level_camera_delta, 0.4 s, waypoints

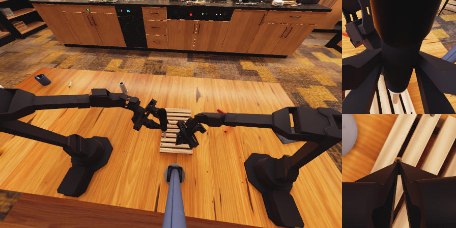R 38 591 231, -43 87 -23, -43 3 90, 2. L -28 419 248, 86 37 -35, -38 0 -93, 29. Camera 659, 0 81 59, 100 0 0

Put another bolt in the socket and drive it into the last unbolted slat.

R574465504464497541499 L537474513500500500495
